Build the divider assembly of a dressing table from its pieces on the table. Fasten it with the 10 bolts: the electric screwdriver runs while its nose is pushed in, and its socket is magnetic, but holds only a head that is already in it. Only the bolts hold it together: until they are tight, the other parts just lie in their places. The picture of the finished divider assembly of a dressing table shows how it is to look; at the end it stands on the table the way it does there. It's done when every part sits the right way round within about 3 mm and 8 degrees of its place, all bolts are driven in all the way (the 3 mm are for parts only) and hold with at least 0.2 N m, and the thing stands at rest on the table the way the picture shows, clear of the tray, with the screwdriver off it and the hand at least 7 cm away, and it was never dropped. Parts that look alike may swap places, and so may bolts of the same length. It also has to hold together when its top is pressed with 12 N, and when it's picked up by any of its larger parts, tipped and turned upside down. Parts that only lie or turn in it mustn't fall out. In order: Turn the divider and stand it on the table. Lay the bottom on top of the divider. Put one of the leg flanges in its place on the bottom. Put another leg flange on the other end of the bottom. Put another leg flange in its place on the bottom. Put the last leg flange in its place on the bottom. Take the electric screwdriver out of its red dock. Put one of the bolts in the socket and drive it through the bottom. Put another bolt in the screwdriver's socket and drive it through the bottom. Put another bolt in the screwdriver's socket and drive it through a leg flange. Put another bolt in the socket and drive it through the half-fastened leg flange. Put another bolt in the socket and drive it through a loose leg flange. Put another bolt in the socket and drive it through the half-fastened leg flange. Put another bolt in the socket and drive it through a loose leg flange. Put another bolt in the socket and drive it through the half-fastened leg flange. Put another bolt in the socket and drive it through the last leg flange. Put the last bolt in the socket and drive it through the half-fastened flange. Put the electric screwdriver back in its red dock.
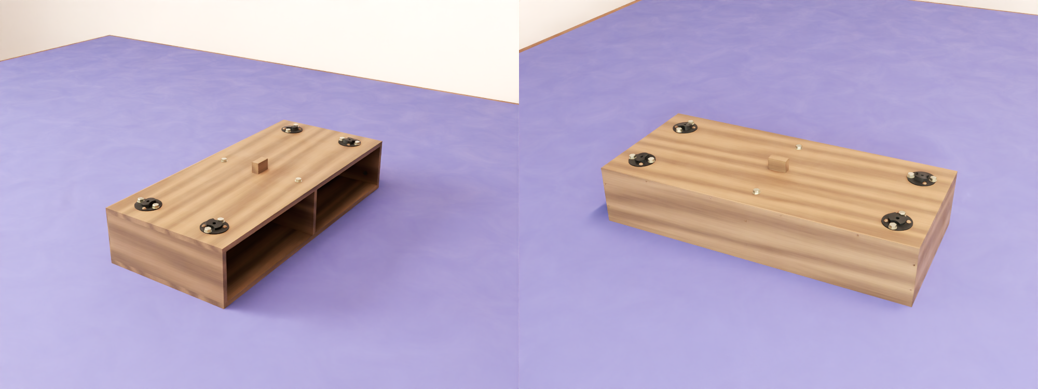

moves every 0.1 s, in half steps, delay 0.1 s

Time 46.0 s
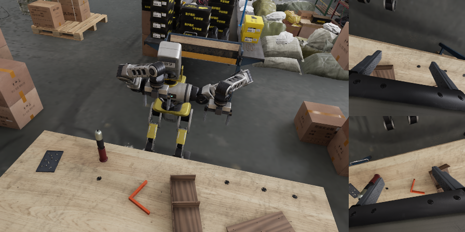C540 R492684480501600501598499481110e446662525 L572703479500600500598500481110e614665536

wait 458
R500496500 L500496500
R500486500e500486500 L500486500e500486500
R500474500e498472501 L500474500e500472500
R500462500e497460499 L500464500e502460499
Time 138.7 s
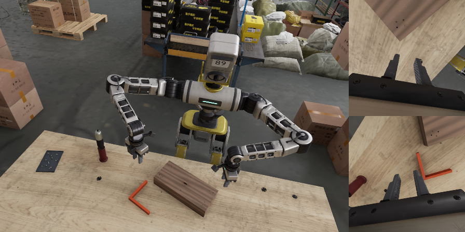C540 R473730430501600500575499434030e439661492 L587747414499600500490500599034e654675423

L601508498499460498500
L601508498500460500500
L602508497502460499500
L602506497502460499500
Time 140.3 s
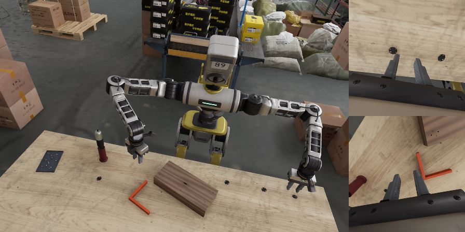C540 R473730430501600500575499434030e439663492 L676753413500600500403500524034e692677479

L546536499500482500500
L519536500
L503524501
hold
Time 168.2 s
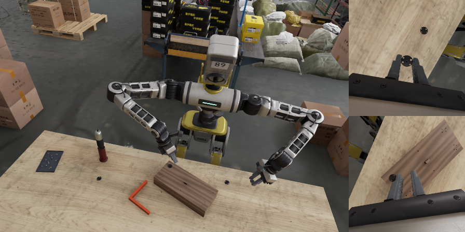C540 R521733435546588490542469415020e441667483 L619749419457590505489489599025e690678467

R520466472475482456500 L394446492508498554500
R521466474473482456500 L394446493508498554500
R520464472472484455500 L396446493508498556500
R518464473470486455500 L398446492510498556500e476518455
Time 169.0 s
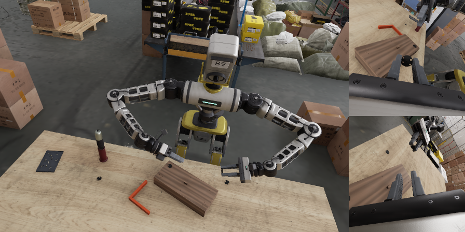C540 R529718422592534481519417448020e438685491 L573725416405529512503472596025e681687450

R521466476471496463500 L408444491508498550500
R533474480478498472500e521560482 L414452495508500542500
R539484485485498482500 L426466500506500530500
R534494488493500492500e518536483 L446480501503500516500
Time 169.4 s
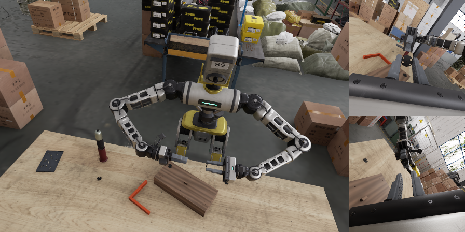C540 R534711417598504480497406466020e442698489 L553713414401493512514469594025e670701441

R523498494 L467490503
L486498503
hold
hold
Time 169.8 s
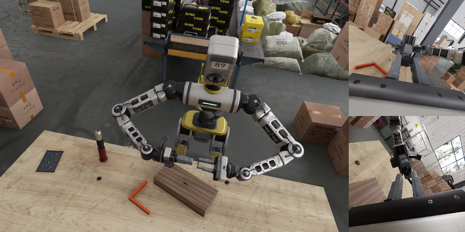C540 R539710416598499480493405469020e444702486 L545710414402485512516469594025e664706438

hold
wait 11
R504500501500502500500
R515500499498508501500e504512505
R525500498499514503500
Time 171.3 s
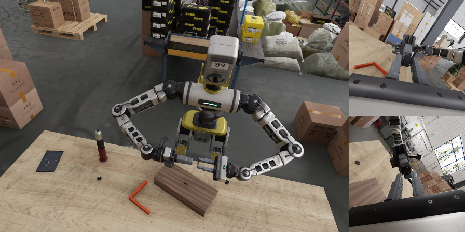C540 R540710416598500479493405469020e444702486 L545710415402486512516469594025e664706438

R527500497499512503500e506518500
R521500495 Le499496498
R511500496500502500500
hold
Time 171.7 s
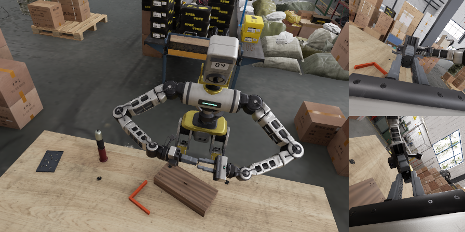C540 R545710415596501472492405471020e446706486 L545710415402486512516469594025e664706438

hold
hold
hold
R504502499
R508502497e506512498
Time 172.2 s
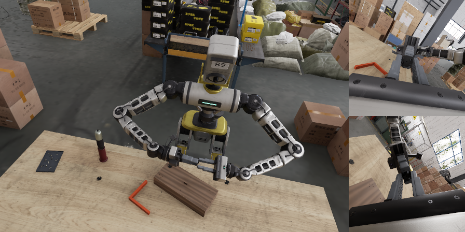C540 R545710415596501472492405471020e446705486 L545710415402486512516469594025e664706438

R508502497
hold
hold
R500500500500500500497
R500500500500500500496
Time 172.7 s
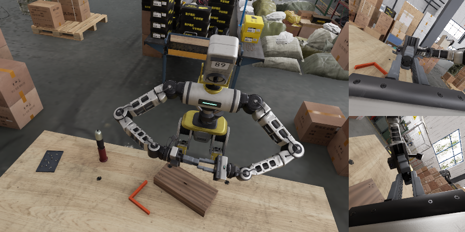C540 R546711415596501472492405471020e447707485 L545710415402486512516469594025e664706438

R500500500500500500497
hold
R500500500500500500497
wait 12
L500500500500500500509
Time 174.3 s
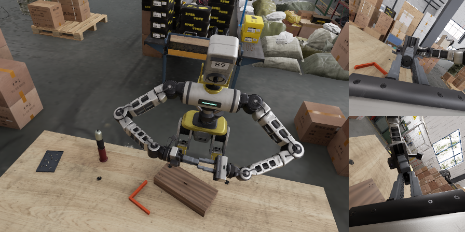C540 R546711415596501472492405471014e447707486 L545710415402486512516469594025e664706438

hold
hold
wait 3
L502500499
R487502504499500504500 L516502499
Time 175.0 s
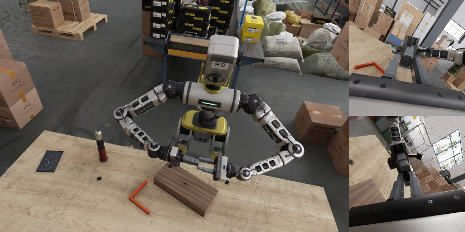C540 R546711415596501472492405471014e447707485 L545710415402486512516469594034e664706438

R472506510497500509500e489494523 L539506495
R485518505492498526500e492488507 L562508490504500494500
R513530494486496545500 L580510486512500485500
R531534485483492556500 L582504485522500471500
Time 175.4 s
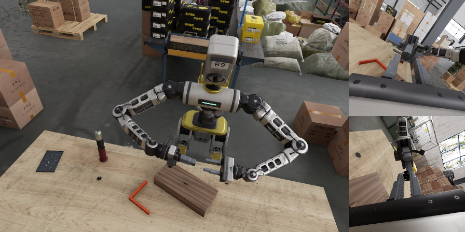C540 R543713416595513472506403475014e445705488 L555712413401488511515466593034e669703441

R533536487482490561500 L570500487534500457500
R533538487482486561500 L559496488540498449500
R533538487482482561500 L555494488539494447500
R531540485485480562500 L554494486539490447500
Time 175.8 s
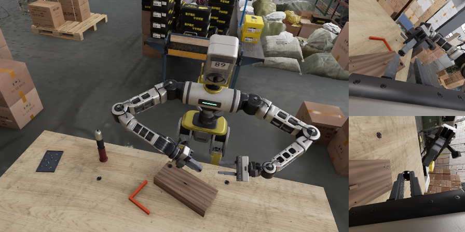C540 R551722413584550477549413491014e448691473 L570712411402518511498442581034e679687447

R529538486489478561500 L552494487539486447500
R530536488491474560500 L554494486537480447500
R530534488493472559500 L556494485535476446500
R530534488496470558500 L557494487533474447500
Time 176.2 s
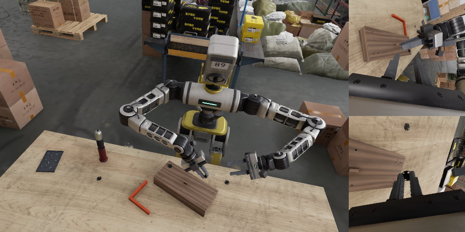C540 R558730410557580484582444510014e461678455 L582710408415551509464429560034e682676450

R530532488500468555500 L559492487531470447500
R530530488503466554500 L559492487529466448500e494464494
R528530489505464553500 L559492487525464449500
R525538492507468546500 L559490487521462449500
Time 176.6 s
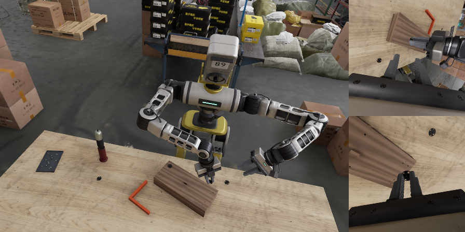C540 R564737407522597494593481532014e484671442 L595708405439579507427440532034e682669450

R521550493508476535500 L559488487519458449500
R511550496504486520500 L559486487513458451500
R504540499 L561488486509458451500e482466489
R500522500 L557488487506458454500
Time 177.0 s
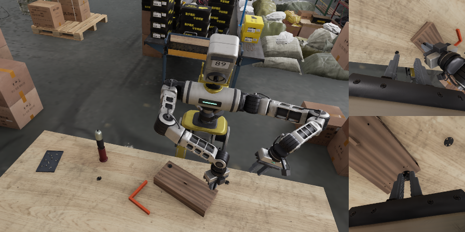C540 R568747406501600501589499546014e504673437 L609706402470595503405470500034e679663448

R500508500500500500500 L551486489503462459500
L540488493500470468500
R500500500 L528494495499480479500
L514498497500490487500
